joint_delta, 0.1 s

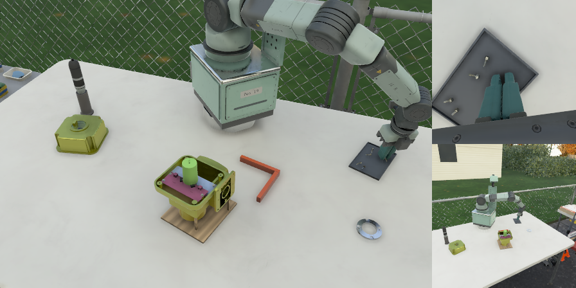R joints -103 77 38 73 -38 52 70, -335 411 20, -5 -20 -98, -97 25 0, 6. Camera 514 995 810, -32 -69 -65, -91 42 0

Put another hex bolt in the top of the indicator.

R511481513511510519485494
